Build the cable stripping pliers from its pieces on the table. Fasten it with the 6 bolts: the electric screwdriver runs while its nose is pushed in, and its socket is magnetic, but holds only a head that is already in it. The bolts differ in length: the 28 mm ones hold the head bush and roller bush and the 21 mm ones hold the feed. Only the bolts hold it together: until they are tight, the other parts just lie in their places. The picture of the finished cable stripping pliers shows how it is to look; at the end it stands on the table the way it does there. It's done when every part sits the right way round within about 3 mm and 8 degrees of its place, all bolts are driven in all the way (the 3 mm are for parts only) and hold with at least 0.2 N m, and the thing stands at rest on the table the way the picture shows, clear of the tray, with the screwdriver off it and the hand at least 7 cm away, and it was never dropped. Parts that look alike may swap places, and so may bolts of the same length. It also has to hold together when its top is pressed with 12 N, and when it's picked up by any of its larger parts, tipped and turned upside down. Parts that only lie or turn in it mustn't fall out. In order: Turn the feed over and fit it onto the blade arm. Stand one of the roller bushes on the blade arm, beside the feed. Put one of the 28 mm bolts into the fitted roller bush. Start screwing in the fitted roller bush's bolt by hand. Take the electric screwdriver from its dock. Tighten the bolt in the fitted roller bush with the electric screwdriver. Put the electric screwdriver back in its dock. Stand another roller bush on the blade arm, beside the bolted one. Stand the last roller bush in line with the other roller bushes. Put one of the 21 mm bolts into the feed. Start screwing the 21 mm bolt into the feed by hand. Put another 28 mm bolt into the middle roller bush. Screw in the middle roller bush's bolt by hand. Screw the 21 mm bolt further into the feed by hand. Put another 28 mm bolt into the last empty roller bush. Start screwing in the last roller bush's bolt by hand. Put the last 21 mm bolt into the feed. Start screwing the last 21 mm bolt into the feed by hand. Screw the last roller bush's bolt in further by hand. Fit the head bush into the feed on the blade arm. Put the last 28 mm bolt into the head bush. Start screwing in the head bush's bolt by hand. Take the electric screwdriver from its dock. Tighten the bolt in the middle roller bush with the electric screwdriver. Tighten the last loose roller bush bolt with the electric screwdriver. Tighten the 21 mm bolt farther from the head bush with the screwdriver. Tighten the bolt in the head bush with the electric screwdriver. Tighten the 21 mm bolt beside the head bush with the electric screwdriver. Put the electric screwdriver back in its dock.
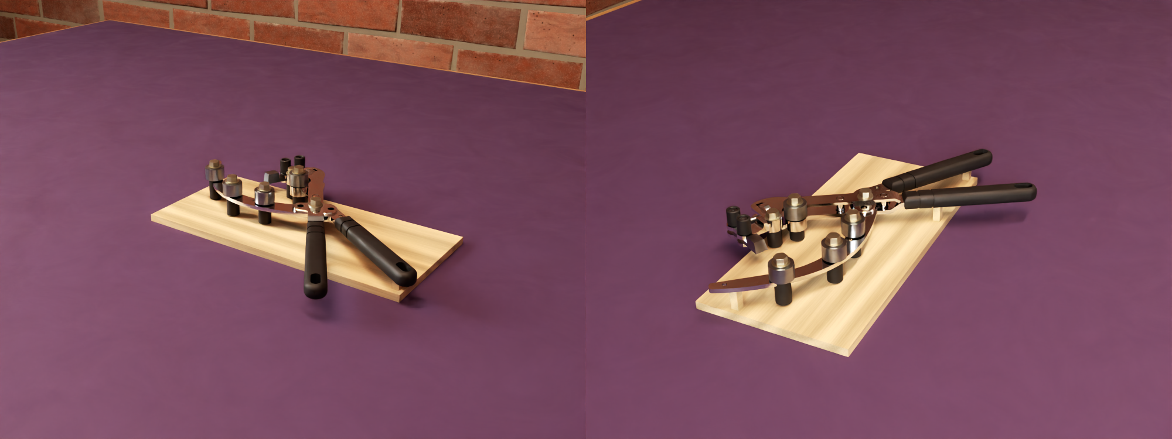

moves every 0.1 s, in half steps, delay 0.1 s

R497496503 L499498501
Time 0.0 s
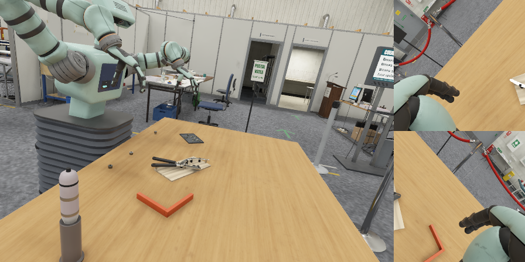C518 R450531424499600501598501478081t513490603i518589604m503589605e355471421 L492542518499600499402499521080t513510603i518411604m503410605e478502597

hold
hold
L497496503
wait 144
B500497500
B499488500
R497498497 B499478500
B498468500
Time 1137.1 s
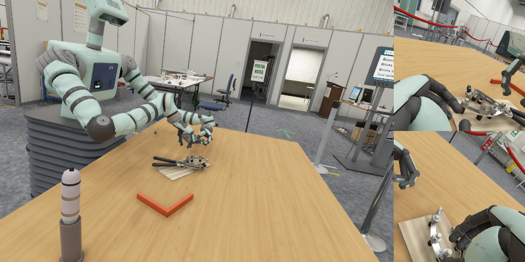C518 R499593478503599514597501475020t513523604i520556605m505556605e429566421 L515600507434543439432500574005t515473591i515448592m506464562e460574573

R486486509514466499500 L491494530514530483500
R485488510514468499500 L490492532512530481500
R485488510513468501500 L488492530512530481500
R485486510513466501500 L488492530511530480500
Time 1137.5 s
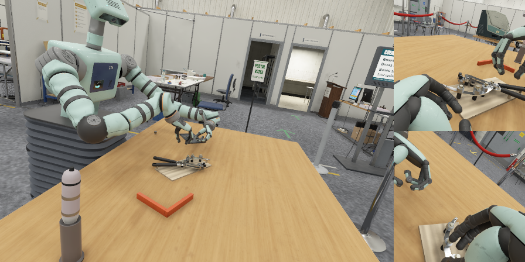C518 R496590481498597524600502501020t513523604i520556605m505556605e425565415 L513600514429557459450501587005t515473591i515448592m506464562e464568574

R486486509514466502500 L490492529509530481500
R488488510514468502500 L488494530509530481500
R486488512513468504500 L488492530508528480500
R486486512513466504500 L488492530506528479500
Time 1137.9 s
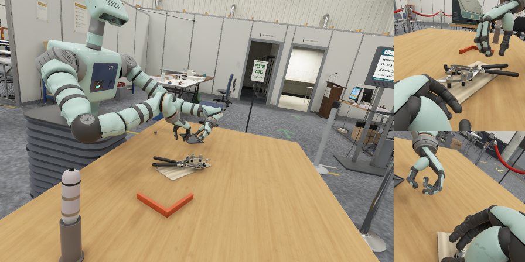C518 R494588483491595531597501524020t513523604i520556605m505556605e424564413 L512599520431569477469500595005t515473591i515448592m506464562e466565574

R488486510513466504500 L487494529503530479500
R488486510512468505500 L486496530503530479500
R485486510510468507500 L487496532503528479500
R486488512510466507500 L488494533501528479500
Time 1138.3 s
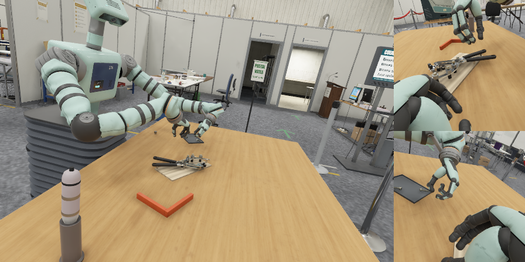C518 R491585486477590536586501550020t513523604i520556605m505556605e425562413 L509599529442582496493500600005t515473591i515448592m506464562e466565578

R486490512510466507500 L488494533499530480500
R488494510510472507500 L488496533498530479500
R488500510507476507500 L487496532498528479500
R489512509504484504500 L487496532496528480500
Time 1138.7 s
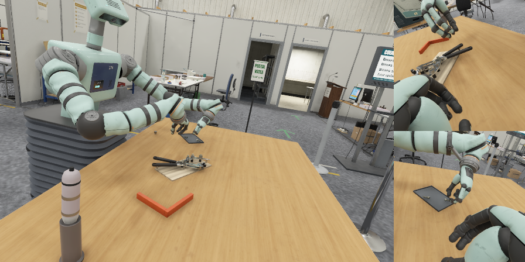C518 R488584489464586536572501569020t513523604i520556605m505556605e428562416 L508599536457590507516500599005t515473591i515448592m506464562e464566584

R490522507501492501500 L486496533495530479500
R492518503 L487496534494530480500
R494508500 L487496534492528482500
R497502500500500500500 L486496533491528481500e491502530
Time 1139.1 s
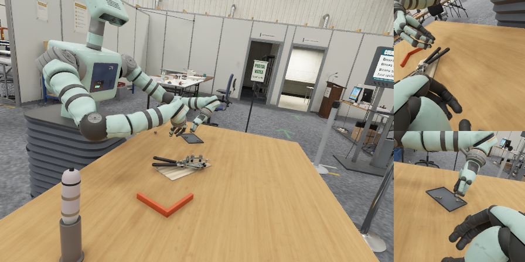C518 R486588490461585535568501574020t513523604i520556605m505556605e428564417 L506600544474596510537500593005t515473591i515448592m506464562e462568590

L488500533491528481500
L488508533489528482500e488502530
L487518534488528483500
L487522532490526485500e484512520
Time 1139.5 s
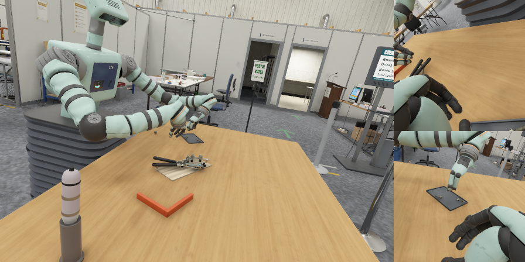C518 R486589490461585535568501574020t513523604i520556605m505556605e428564417 L504601551491599506556500583005t515473591i515448592m506464562e458570597

L490522526492522488500e486508517
L494516516494514492500
L496506507497506497500
hold
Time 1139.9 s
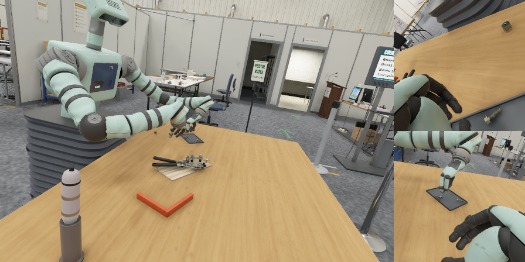C518 R486589490461585535568501574020t513523604i520556605m505556605e428564417 L503606556500600501567500574005t515473591i515448592m506464562e455571600

L497498500
hold
hold
hold
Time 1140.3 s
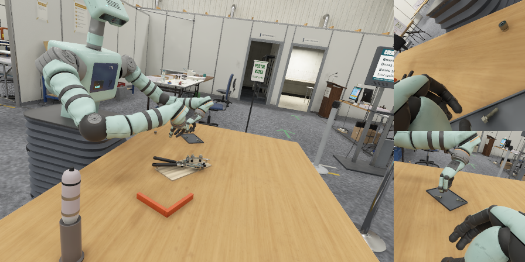C518 R486589490461585535568501574020t513523604i520556605m505556605e428564417 L503606556499600501567500574005t515473591i515448592m506464562e455571600

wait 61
Lt500496500i501504500
L494500503499502499500t500496499i501503499
L490506507t500494498i501505498m500500498
L483516512t501493497i501505497m500500497
L479522516500502500500t500495498
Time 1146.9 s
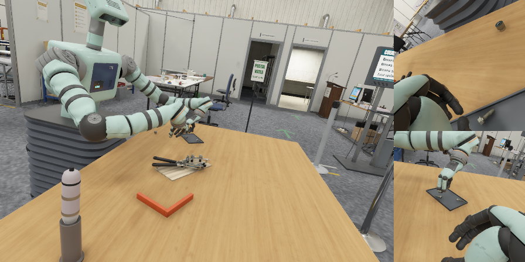C518 R487589490461585535568501574020t513523604i520556605m505556605e428564417 L501609558500600500568500573000t515468589i516453590m506464560e453573602

L485520513t500496499m500500497
L492518509t499504502i499497502m500500499
L494516503t499504502i499498502m500500504
L497510500i499498502
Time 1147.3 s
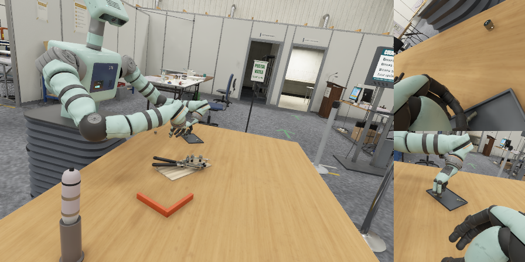C518 R486589490461585535568501574020t513523604i520556605m505556605e428564417 L499614560500600500569500573000t515468590i516453591m506464559e450576602

hold
L497498500
L497498500
hold
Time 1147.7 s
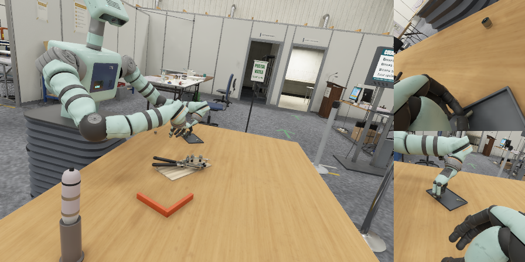C518 R486589490461585535568501574020t513523604i520556605m505556605e428564417 L499615560500600500569500573000t514469590i515452592m506464563e450576602

hold
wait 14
L500498500500496500500
L500498500500492500500
L503498500500482500500
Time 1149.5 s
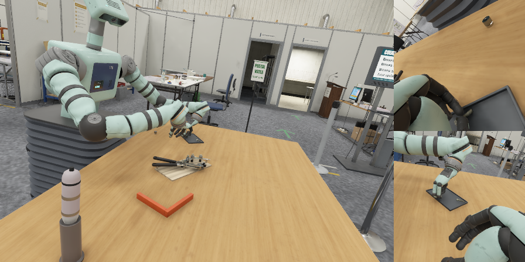C518 R487589490461585535568501574020t513523604i520556605m505556605e428564417 L499615560500600500567500575000t514469590i515452592m506464563e450576602

L506498500501472499500
L506496500500468500500
L507496498500468500500
L510498498500468500500
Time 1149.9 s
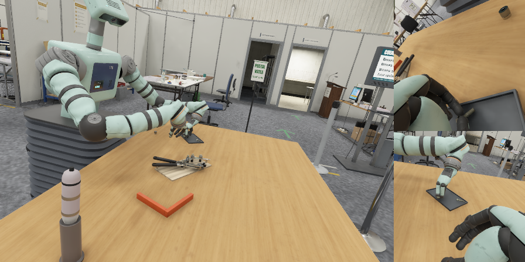C518 R486589490461585535568501574020t513523604i520556605m505556605e428564417 L501615560500600501548500588000t514469590i515452592m506464563e447579602

L510496498500470500500
L508492500501474499500
L507490501501480499500
L506484500500490500500
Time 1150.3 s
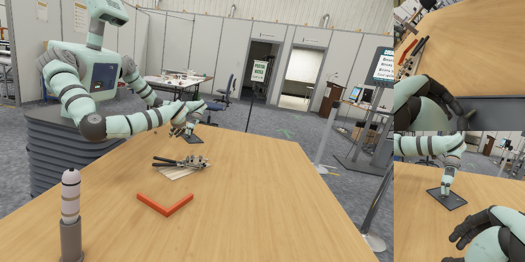C518 R486589490461585535568501574020t513523604i520556605m505556605e428564417 L504614560499600501529499596000t514469590i515452592m506464563e445580603

L506474497t500502500i500498500
L514466494t500504500i499496500
L522464494e526482486
L518472495i500498500
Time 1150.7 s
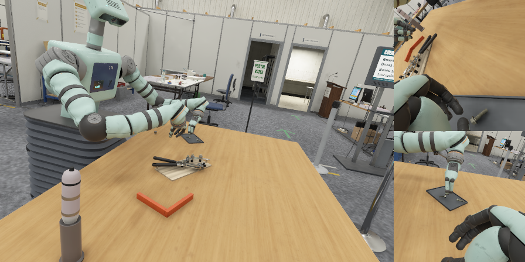C518 R486589490461585535568501574020t513523604i520556605m505556605e428564417 L507609559499600501528499596002t514471590i515450592m506464563e447578603

L510482495
R497496500 L503490497
hold
hold
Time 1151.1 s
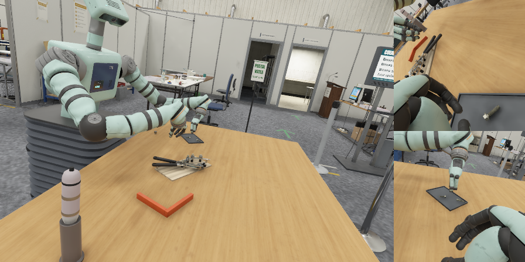C518 R486589490461585535568501574020t513523604i520556605m505556605e428564417 L509606558499600501528499596004t514473590i515448592m506464563e451576602

L499496499
hold
L497496500
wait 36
L497498500
L493502502
L486508503
L475516507
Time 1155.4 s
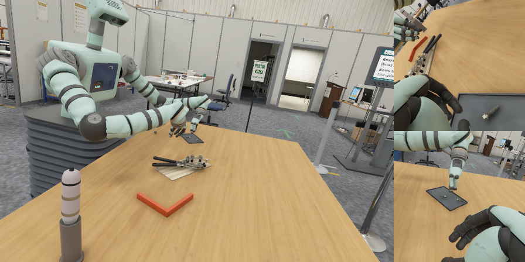C518 R487589490461585535568501574020t513523604i520556605m505556605e428564417 L508606559499600501528499596004t514473590i515448592m506464563e450576602

L465524508
L466528507
L475528507
L486522503
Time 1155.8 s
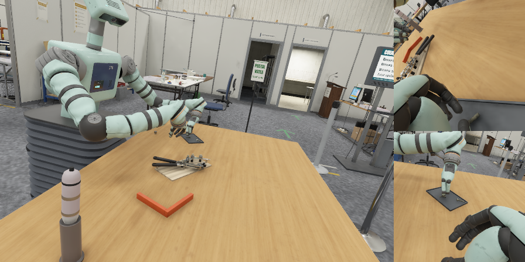C518 R486589490461585535568501574020t513523604i520556605m505556605e428564417 L502613560500600501528499596004t514473590i515448592m506464563e443581605

L494516500
L497510500
L499504499
hold
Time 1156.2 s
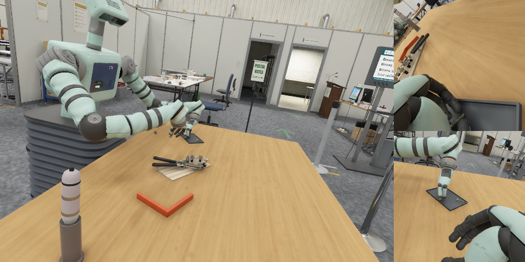C518 R486589490461585535568501574020t513523604i520556605m505556605e428564417 L501616561499600500528500596004t514473590i515449591m506464563e442582604

hold
Lt500498500
Lt500495500i500504501
hold
hold
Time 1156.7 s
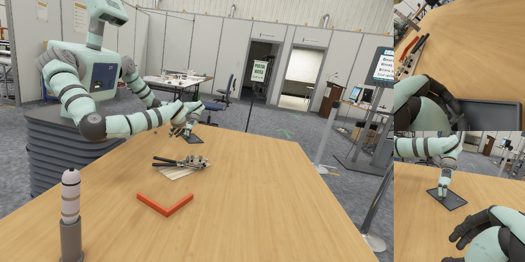C518 R486589490461585535568501574020t513523604i520556605m505556605e428564417 L501616560499600500528500596000t514469590i515452591m506464563e442582604

Lt500497501i500504501
Li500504501
Lt500501500i500500501
Lt501498498i501502498m500500498
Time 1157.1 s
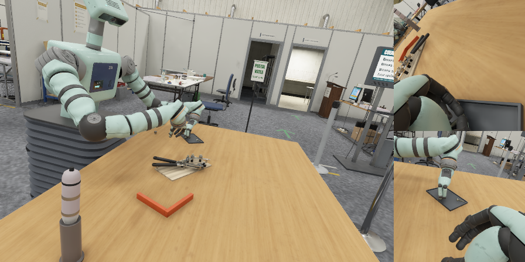C518 R486589490461585535568501574020t513523604i520556605m505556605e428564417 L501616560499600501528500596000t514468591i516454592m506464563e442582604

hold
Lt501496498i501503499m500500497
Li500503500
Lm500500498
